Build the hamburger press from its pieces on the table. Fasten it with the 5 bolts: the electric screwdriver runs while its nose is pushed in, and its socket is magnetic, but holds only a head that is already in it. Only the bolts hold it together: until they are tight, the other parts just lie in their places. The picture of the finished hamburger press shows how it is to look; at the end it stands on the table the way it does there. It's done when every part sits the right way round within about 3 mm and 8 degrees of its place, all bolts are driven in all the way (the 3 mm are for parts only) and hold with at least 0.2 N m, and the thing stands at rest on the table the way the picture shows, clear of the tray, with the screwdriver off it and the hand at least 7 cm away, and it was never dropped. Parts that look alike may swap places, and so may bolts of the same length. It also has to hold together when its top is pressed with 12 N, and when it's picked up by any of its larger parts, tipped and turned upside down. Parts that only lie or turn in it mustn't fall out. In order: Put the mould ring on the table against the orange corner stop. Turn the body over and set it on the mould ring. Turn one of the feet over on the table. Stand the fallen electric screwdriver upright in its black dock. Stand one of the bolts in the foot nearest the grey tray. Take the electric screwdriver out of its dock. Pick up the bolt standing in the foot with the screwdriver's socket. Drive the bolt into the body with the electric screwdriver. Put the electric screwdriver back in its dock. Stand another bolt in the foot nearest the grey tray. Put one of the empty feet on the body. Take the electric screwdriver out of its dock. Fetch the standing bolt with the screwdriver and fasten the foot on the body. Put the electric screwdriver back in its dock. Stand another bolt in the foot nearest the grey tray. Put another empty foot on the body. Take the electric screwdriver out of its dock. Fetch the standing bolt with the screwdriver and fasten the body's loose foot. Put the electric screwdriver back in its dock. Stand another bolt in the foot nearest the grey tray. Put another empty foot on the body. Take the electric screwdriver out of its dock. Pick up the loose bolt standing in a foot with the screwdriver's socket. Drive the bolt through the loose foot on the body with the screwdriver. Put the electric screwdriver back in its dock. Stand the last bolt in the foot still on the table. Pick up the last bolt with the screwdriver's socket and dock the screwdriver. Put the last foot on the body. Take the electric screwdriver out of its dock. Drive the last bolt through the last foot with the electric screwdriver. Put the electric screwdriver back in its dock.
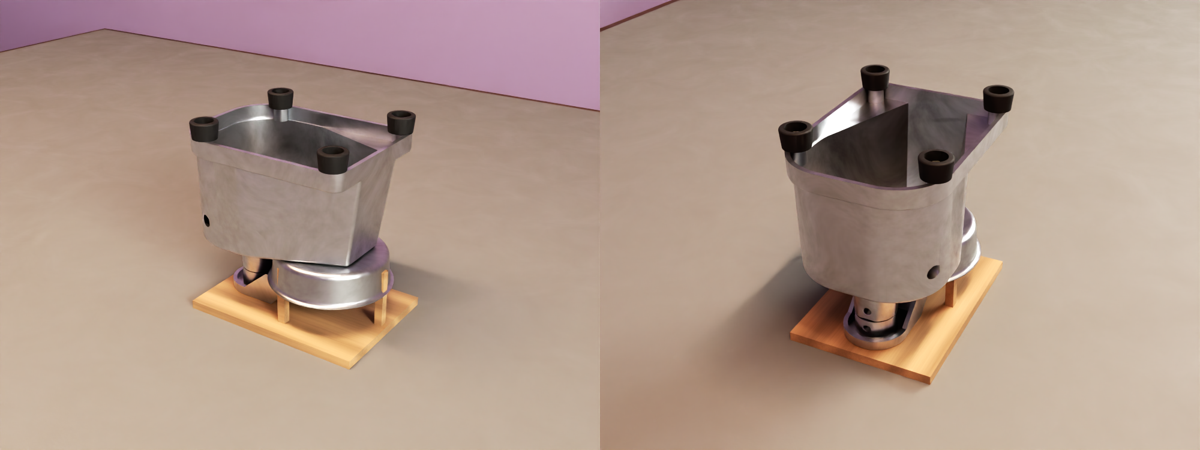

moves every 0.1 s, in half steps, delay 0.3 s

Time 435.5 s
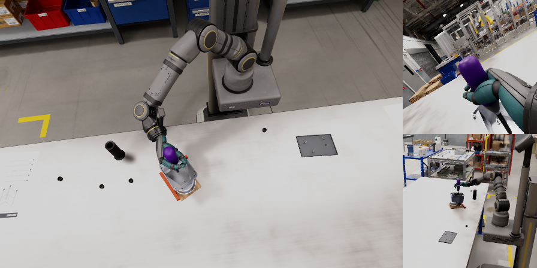C562 R480664310590525465463503407000t513539603i518553604m504541604e497623404

R500488500
hold
hold
hold
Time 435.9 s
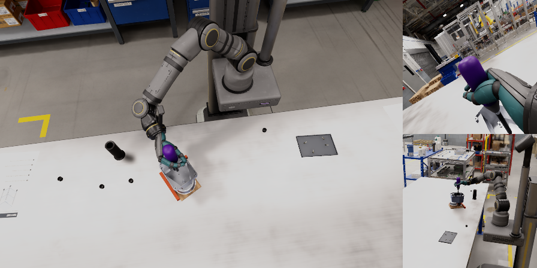C562 R480661310590525465463503407000t513539603i518553604m504541604e498621404

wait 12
Rt500504499
hold
hold
hold
hold
hold
hold
hold
hold
hold
hold
Rt499505498
hold
hold
hold
hold
hold
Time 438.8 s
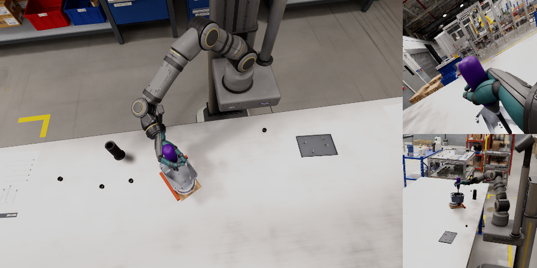C562 R480661310590525465463503407000t513539603i518553604m504541603e498621404

hold
hold
hold
hold
hold
hold
hold
hold
hold
hold
hold
hold
hold
hold
hold
hold
hold
hold
hold
hold
hold
Rm500497498
hold
hold
Rm500498499
hold
hold
Rm500499500
hold
hold
Rm500498499
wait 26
Ri500498500
hold
hold
hold
hold
hold
hold
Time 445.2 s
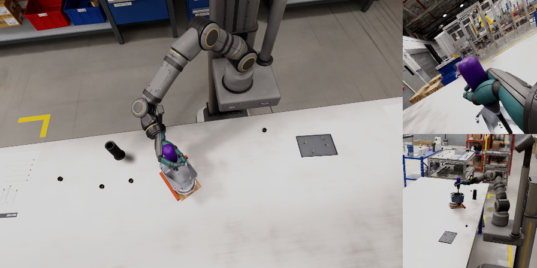C562 R480661310590525465463503407000t513539603i518552604m503541604e498621404

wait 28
Ri499498499
hold
hold
hold
hold
hold
hold
hold
hold
hold
hold
hold
hold
hold
hold
hold
hold
hold
hold
hold
hold
hold
hold
hold
hold
Rt499504499
hold
hold
Ri501499500
hold
hold
hold
Ri500499500
hold
hold
hold
hold
R502502499
R502504499498500501500
R501510497
R503514496
R503516496
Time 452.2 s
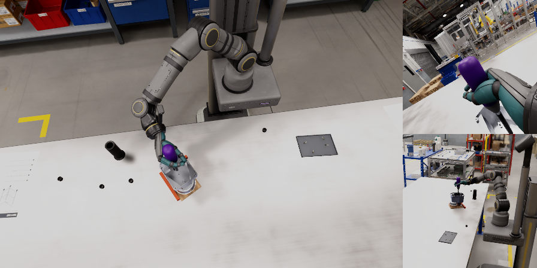C562 R480661310590525464463503407000t513539603i518552604m503541604e498621404

R503516496498500501500
R503512496
R501508497
R502504499
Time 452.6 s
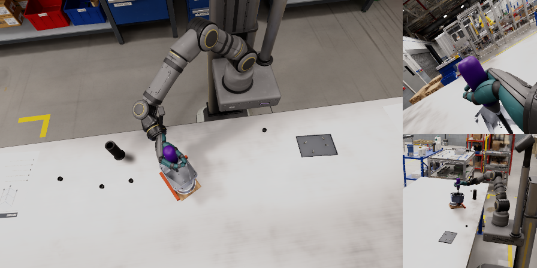C562 R480663310590524464463502407000t513539603i518552604m503541604e497622404

hold
hold
R500498500
hold
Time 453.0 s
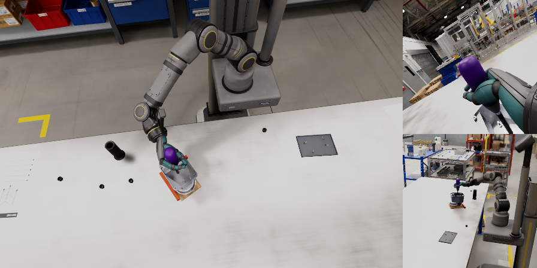C562 R480665309590524464463501407000t513539603i518552604m503541604e496623403

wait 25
Ri499498499
hold
hold
Ri500499500
hold
hold
hold
hold
hold
hold
hold
hold
hold
hold
hold
hold
hold
hold
hold
hold
hold
hold
hold
R502498499t499505498
R502500499
hold
R500502500
hold
R500502500
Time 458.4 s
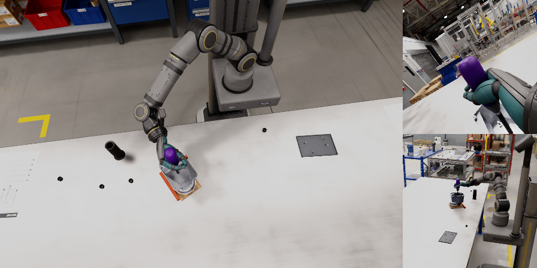C562 R480665309590524464463501407000t513539603i517552603m503541604e496623403

R500502500
hold
R502502499
R503502501
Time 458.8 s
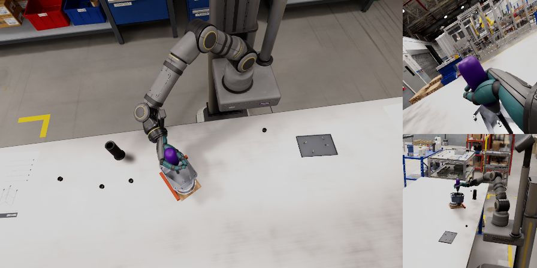C562 R480665309590524464463501407000t513539603i517552603m503541604e496623403

R503502501
R500502500
R497500499
R500498500
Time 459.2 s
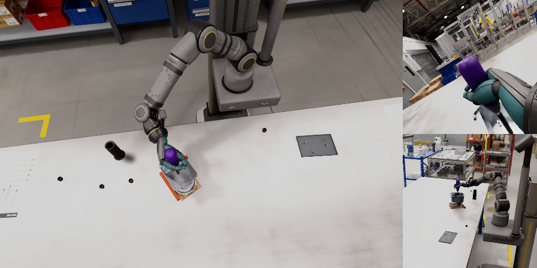C562 R480666309590524464463501407000t513539603i517552603m503541604e496623403

R502498499
hold
hold
hold
